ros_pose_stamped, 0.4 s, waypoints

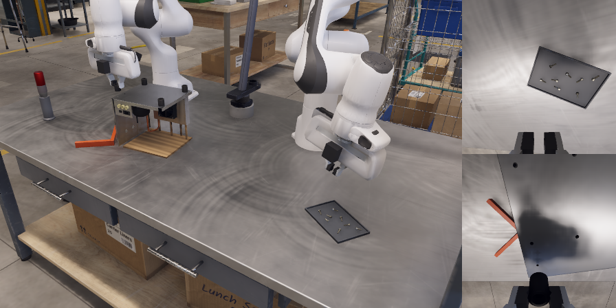R 478 -162 994, 0 0 -100, 0 100 0, 19. L 440 570 910, 0 -21 -98, 22 95 -20, 9. Camera 1266 853 1408, -71 -51 -48, -58 81 0
right_pose: {position: {x: 0.4783, y: -0.1615, z: 0.9941}, orientation: {x: 0.000, y: -1.000, z: 0.000, w: 0.001}}
right_gripper: {position: 0.0185}
left_pose: {position: {x: 0.4402, y: 0.5702, z: 0.9096}, orientation: {x: 0.111, y: 0.988, z: -0.103, w: 0.012}}
left_gripper: {position: 0.0095}

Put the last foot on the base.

right_pose: {position: {x: 0.4784, y: -0.1614, z: 0.9943}, orientation: {x: 0.000, y: -1.000, z: 0.000, w: 0.001}}
right_gripper: {position: 0.0000}
left_pose: {position: {x: 0.4378, y: 0.5937, z: 0.8996}, orientation: {x: 0.260, y: 0.965, z: -0.011, w: 0.004}}
left_gripper: {position: 0.0097}
